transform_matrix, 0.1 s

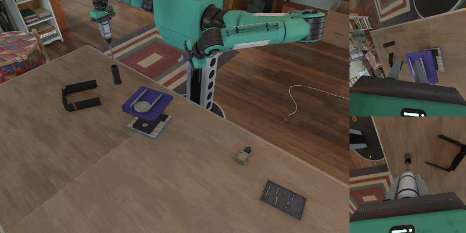R 438 -209 315, 0 0 -100, 100 0 0, 36. L 401 263 304, -3 -67 -74, 32 70 -64, 31. Base. Camera 1096 842 883, -52 -48 -70, -66 75 -2
right matrix: 0.001 1.000 0.000 0.438 1.000 -0.001 0.002 -0.209 0.002 0.000 -1.000 0.315; gripper: 0.036
left matrix: -0.946 0.323 -0.025 0.401 0.255 0.697 -0.670 0.263 -0.199 -0.640 -0.742 0.304; gripper: 0.031
base: 0.000 0.000 0.000

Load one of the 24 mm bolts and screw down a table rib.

right matrix: -0.001 1.000 0.000 0.438 1.000 0.001 -0.001 -0.206 -0.001 0.000 -1.000 0.317; gripper: 0.026
left matrix: -0.946 0.323 -0.025 0.401 0.255 0.696 -0.672 0.265 -0.199 -0.642 -0.741 0.303
base: 0.000 0.026 0.000
